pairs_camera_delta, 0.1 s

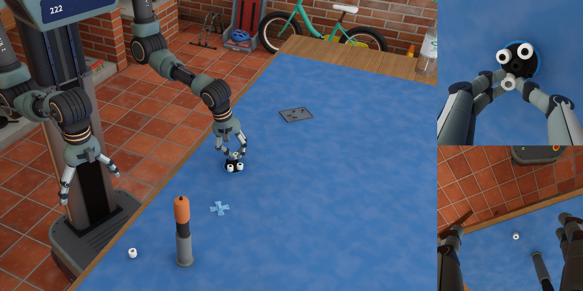R -327 99 1074, -1 79 61, 69 -44 58, 126, tips 0 -75 146, 12 74 147, -12 74 147. L 53 26 1407, 26 77 58, -96 17 20, 11, tips 0 15 145, 12 -13 147, -12 -13 147. Base. Camera 924, 1 -79 -61

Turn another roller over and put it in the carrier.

R: position x=+0 y=+0 z=+0 | L: position x=+1 y=+2 z=+1 rotation rx=+0.0 ry=-0.1 rz=+0.1 grip=-11 thumb thumb_x=+0 thumb_y=-10 thumb_z=-4 index index_x=+0 index_y=+9 index_z=-4 middle middle_x=+0 middle_y=+9 middle_z=-4 | base forward=+0 left=+0 turn_left=+0.0
